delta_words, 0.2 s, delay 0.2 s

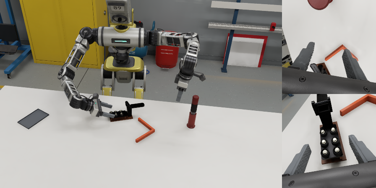R -149 999 1202, 86 46 21, 24 0 -97, 78. L 222 836 1144, -12 99 5, -31 1 -95, 58. Base. Camera 1055, 1 59 81, 100 -2 0

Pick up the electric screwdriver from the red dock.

R right 13 down 33 away 3 tipaway 0 L right 75 up 6 away 6 tipnear 2 ccw 1 tipright 6 B500500500
